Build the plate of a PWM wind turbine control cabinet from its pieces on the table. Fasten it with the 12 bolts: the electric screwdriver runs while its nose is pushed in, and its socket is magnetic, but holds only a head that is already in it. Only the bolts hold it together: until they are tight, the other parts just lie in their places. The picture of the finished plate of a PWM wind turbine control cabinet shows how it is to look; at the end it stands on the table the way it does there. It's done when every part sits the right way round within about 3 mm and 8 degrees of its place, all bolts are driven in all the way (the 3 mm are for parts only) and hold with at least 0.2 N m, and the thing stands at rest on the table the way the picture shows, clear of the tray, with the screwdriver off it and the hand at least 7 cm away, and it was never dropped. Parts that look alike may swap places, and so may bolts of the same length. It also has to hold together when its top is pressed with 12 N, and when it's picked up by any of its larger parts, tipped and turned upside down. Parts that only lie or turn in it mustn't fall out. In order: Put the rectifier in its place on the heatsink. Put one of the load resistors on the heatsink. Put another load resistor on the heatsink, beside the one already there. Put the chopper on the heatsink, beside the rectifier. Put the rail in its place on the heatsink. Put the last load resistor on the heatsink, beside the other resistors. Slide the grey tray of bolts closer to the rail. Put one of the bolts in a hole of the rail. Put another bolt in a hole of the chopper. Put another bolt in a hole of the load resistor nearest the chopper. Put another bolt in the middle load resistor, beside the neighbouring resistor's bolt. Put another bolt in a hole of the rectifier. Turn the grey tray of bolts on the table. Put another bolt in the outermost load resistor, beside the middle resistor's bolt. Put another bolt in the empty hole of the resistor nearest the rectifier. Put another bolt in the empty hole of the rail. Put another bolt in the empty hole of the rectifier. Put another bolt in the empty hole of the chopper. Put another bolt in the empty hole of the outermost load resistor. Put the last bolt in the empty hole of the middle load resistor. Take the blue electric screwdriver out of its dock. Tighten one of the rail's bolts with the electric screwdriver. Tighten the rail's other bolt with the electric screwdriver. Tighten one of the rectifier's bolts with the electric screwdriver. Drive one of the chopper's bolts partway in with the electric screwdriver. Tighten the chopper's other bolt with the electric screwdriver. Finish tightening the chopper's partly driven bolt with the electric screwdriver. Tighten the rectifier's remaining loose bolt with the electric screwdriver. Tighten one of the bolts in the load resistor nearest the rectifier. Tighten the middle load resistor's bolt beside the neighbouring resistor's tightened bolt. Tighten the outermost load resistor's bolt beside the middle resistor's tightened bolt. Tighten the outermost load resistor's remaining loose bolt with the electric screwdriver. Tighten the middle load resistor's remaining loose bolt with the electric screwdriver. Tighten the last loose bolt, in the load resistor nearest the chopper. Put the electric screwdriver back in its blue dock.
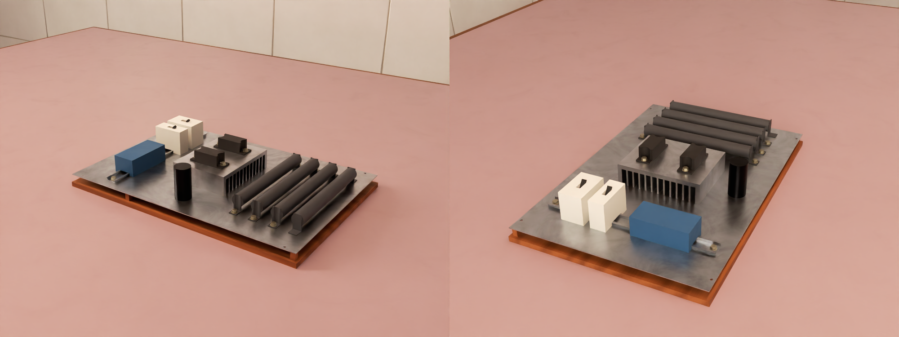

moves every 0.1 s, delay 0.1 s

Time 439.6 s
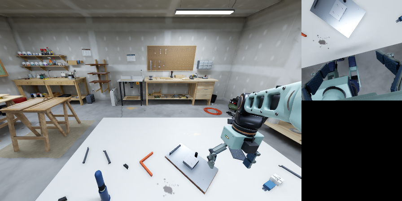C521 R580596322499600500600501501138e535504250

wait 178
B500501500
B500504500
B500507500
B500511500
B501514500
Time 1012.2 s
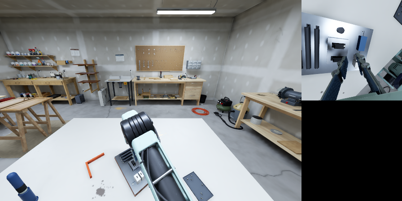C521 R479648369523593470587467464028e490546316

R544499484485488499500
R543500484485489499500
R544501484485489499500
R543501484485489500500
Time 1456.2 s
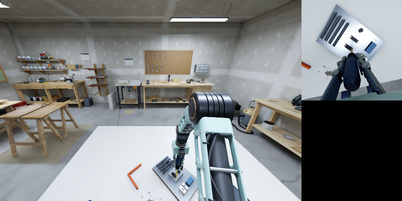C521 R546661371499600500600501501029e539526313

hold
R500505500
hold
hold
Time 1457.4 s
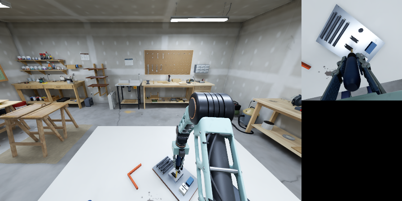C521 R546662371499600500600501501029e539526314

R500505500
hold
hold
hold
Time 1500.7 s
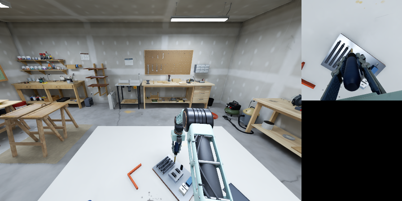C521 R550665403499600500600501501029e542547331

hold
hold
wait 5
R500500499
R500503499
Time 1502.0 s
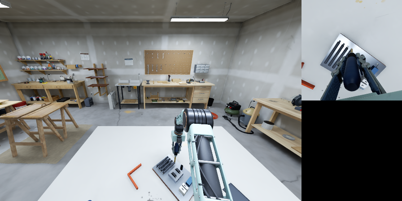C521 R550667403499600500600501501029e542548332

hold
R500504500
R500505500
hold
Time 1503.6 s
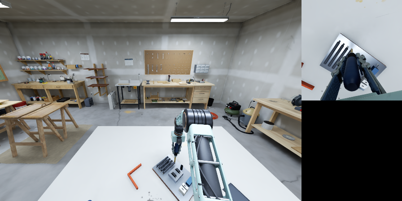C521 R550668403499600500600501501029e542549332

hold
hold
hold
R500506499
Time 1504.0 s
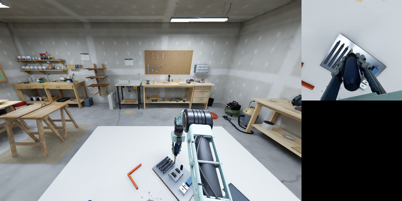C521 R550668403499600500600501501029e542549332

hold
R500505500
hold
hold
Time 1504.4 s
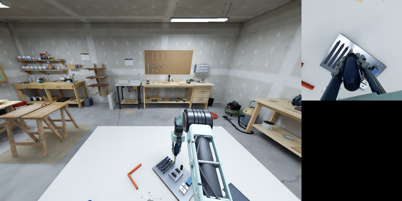C521 R550668403499600500600501501029e542549332

R500506499
hold
hold
hold
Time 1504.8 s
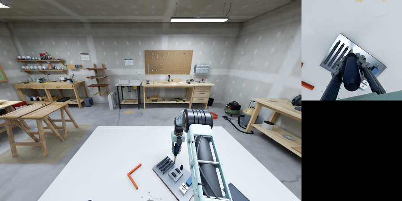C521 R550668403499600500600501501029e542549332

hold
hold
hold
hold
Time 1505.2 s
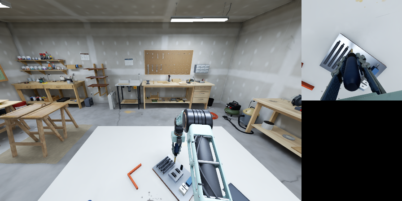C521 R550668403499600500600501501029e542549332

R500506500
hold
hold
hold
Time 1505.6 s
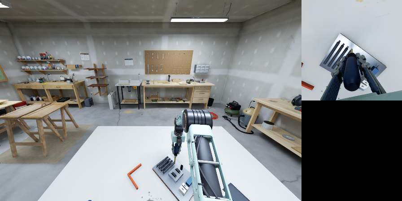C521 R550668403499600500600501502029e542549332

hold
hold
hold
hold
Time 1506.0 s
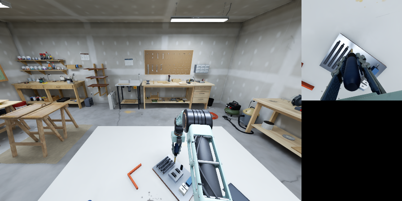C521 R550668403499600500600501501029e542549332

hold
hold
hold
hold
hold
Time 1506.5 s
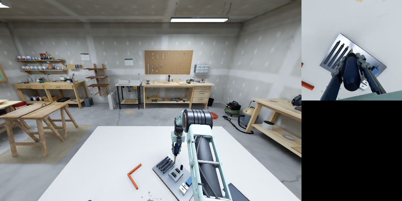C521 R550668403499600500600501501029e542549332

hold
hold
hold
hold
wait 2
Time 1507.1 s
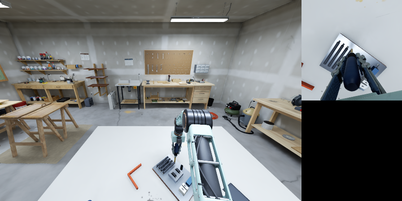C521 R550668403499600500600501501029e542549332

hold
hold
hold
hold
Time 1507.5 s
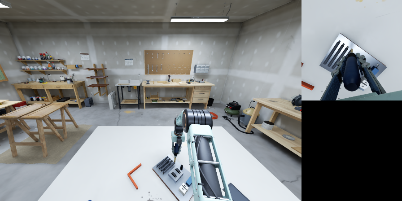C521 R550668403499600500600501501029e542549332

hold
hold
hold
hold
hold
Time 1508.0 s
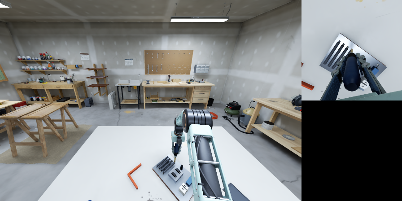C521 R550668403499600500600501501029e542549332

hold
hold
hold
hold
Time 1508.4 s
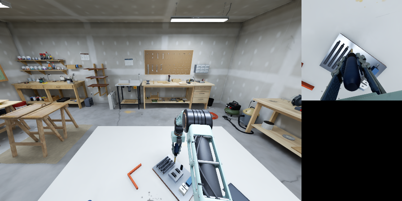C521 R550668403499600500600501501029e542549332

hold
hold
hold
hold
hold
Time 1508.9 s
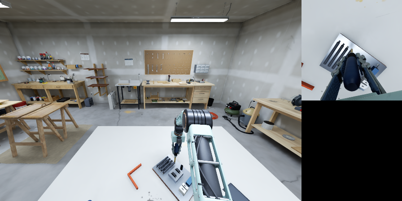C521 R550668403499600500600501501029e542549332

hold
hold
hold
hold
hold
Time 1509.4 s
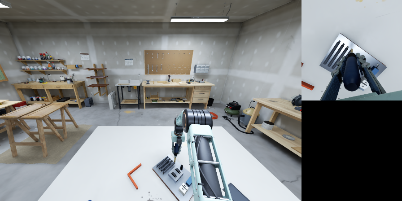C521 R550668403499600500600501501029e542549332

hold
hold
hold
R500499499
R500489499
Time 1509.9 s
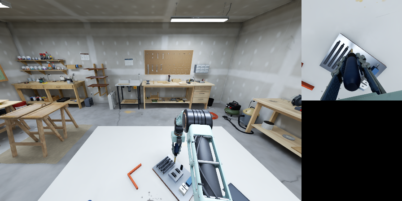C521 R550668403499600500600501501029e542549332

R499488501
R498490504
R497496508
R496499513501500500500
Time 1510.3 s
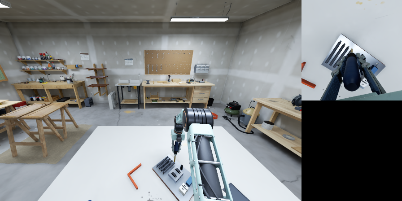C521 R550664404499600500600501501029e542547331

R496499512
R497499510
R498499506501500500500
hold
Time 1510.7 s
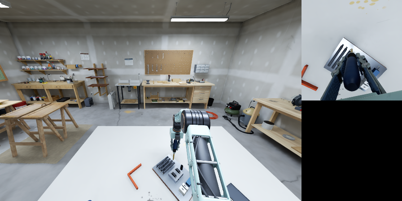C521 R548664409499600501600501501029e541550333

hold
hold
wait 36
R500499499
R499500497
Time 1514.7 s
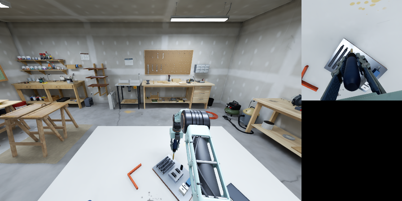C521 R548664409499600501600501501029e541551333

R497501496
R496501496
R497501497
R498500498
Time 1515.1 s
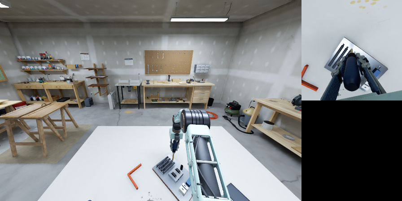C521 R547665407499600501600501501029e540549332

R499500499
hold
hold
hold
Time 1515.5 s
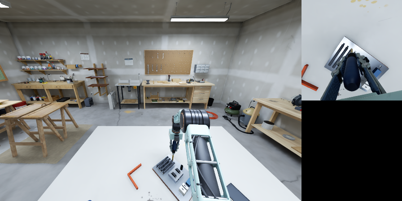C521 R546665407499600501600501501029e540549332

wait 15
R500500500
R500503500
R500505500
R500507499
hold
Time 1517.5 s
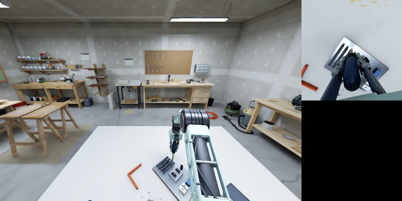C521 R546666407499600501600501501029e540550333

hold
R499505500
hold
R500505500
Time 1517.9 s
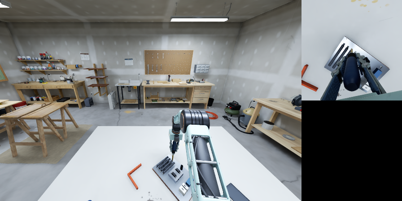C521 R546667407499600501600501501029e540550333

hold
R500505500
R500506500
hold
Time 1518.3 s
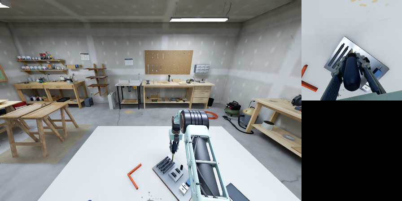C521 R546667407499600501600501501029e540551333

hold
hold
R500505500
R500506500
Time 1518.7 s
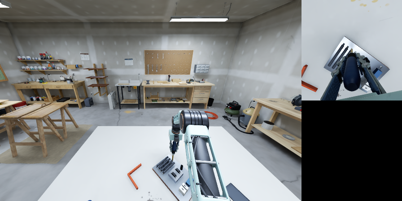C521 R546667407499600501600501501029e540551333

hold
hold
hold
hold
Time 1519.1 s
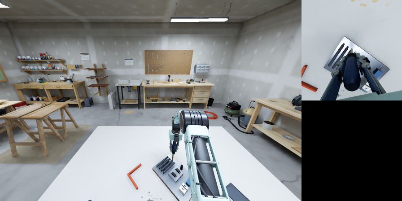C521 R546667407499600501600501501029e540551334

R500506499
hold
hold
hold
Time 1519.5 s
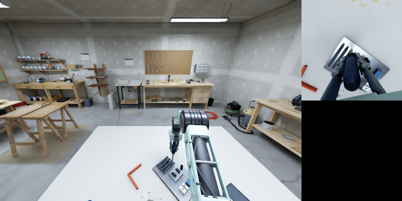C521 R546668407499600501600501501029e540551333

R500506500
hold
hold
hold
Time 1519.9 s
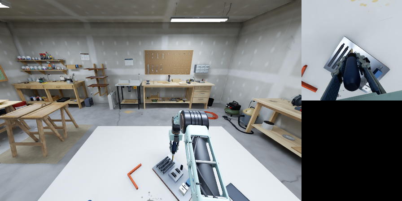C521 R546668407499600501600501501029e540551334

hold
R500506500
hold
hold
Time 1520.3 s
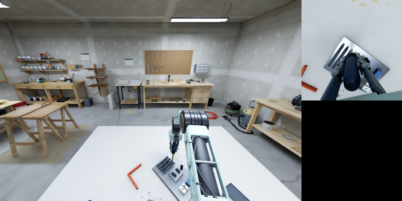C521 R546668407499600501600501501029e540551334

hold
hold
R500506500
hold
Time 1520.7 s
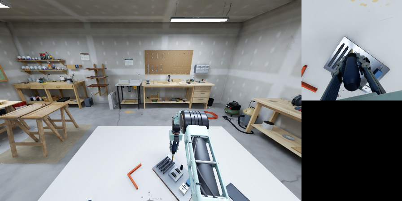C521 R546668407499600501600501501029e540551334

hold
R500506500
hold
hold
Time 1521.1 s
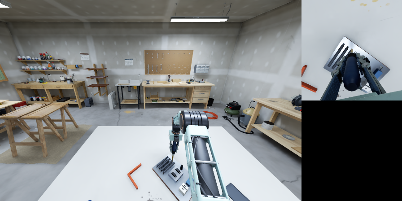C521 R546668407499600501600501501029e540552334

R500506499
hold
R500506500
hold
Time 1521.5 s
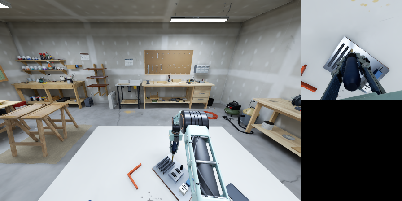C521 R546668407499600501600501501029e540551334

hold
hold
hold
hold
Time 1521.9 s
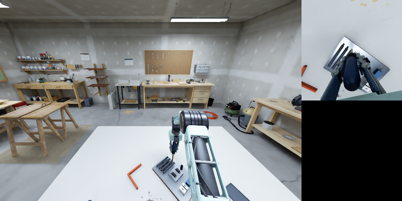C521 R546668407499600501600501501029e540552334

hold
hold
hold
hold
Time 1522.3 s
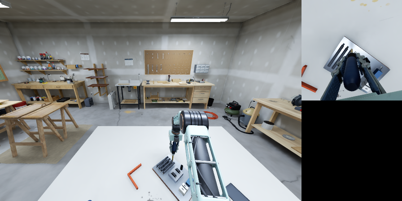C521 R546668407499600501600501501029e540551334

hold
hold
hold
hold
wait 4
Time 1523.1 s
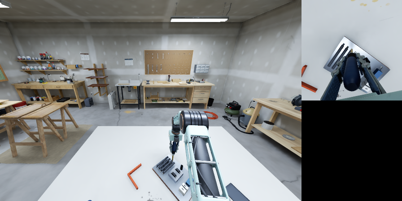C521 R546668407499600501600501501029e540551334

hold
R500498500
R500488500
R499488502
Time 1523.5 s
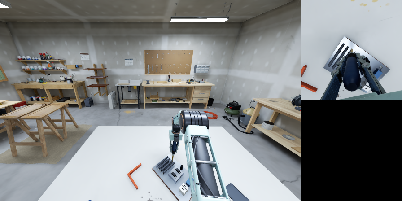C521 R546667407499600501600501501029e540551333

R498490504
R497497509
R496499514
R496499513
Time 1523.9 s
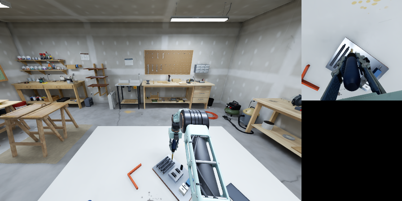C521 R545664409499600501600501501029e539551333

R497499509
hold
hold
R500499500
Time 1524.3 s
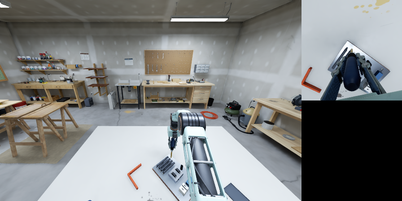C521 R544664413499600501600501501029e539554335

hold
hold
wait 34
R498501498
R497502496
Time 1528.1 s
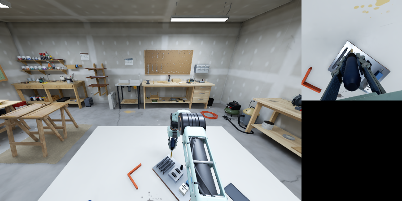C521 R544664413499600501600501501029e539554335

R496501496
R496500497
R497500498
R499500499
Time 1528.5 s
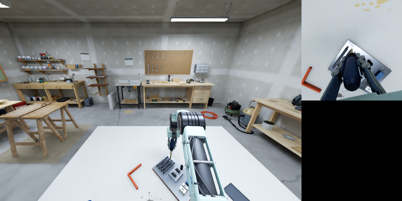C521 R543665412499600501600501501029e538553334

hold
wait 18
R499500499
hold
R500500500
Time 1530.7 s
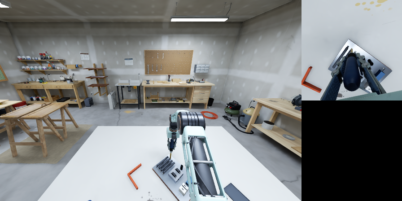C521 R542666411499600501600501501029e538553334

R500501500
hold
R501501500
R501501500
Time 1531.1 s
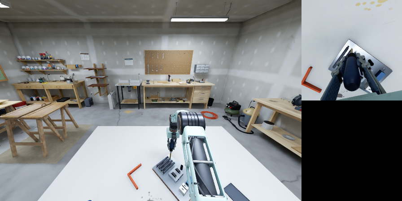C521 R542666412499600501600501501029e538553335

hold
hold
R501500500
hold
hold
